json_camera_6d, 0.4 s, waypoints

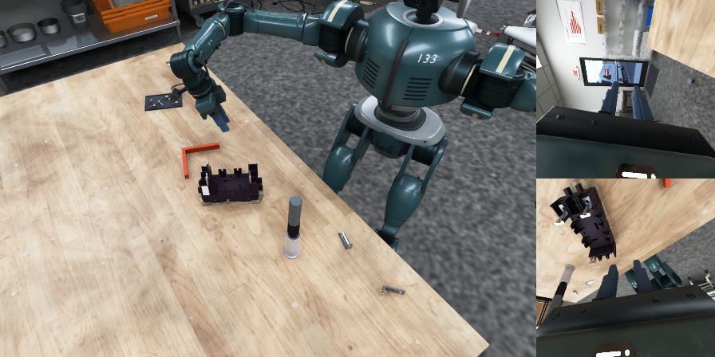R -125 -159 1046, 37 60 71, -6 -75 66, 28. L 471 171 610, -80 50 -31, 17 71 69, 24. Base. Camera 1654, 0 -67 -75
{"right": {"position": [-0.125, -0.159, 1.046], "rotation": [-0.925, 0.291, 0.244, -0.061, -0.747, 0.662], "gripper": 0.028}, "left": {"position": [0.471, 0.171, 0.610], "rotation": [-0.568, -0.498, 0.655, 0.174, 0.706, 0.687], "gripper": 0.024}, "base": [0.000, 0.000, 0.000]}

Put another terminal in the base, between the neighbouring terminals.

{"right": {"position": [-0.090, -0.206, 1.038], "rotation": [-0.945, 0.261, 0.195, -0.068, -0.744, 0.665], "gripper": 0.028}, "left": {"position": [0.472, 0.204, 0.604], "rotation": [-0.672, -0.697, 0.252, -0.077, 0.404, 0.911], "gripper": 0.024}, "base": [0.000, 0.000, 0.000]}
